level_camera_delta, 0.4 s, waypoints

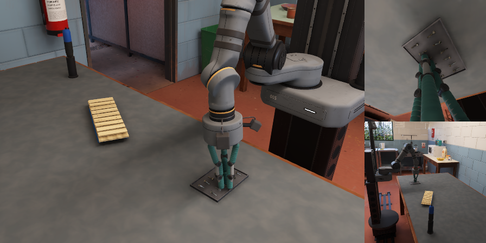R 125 595 722, 11 99 -8, -80 13 58, 10. Base. Camera 612, 1 49 87, 100 -1 0

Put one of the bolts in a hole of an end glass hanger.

R500501500500499500490
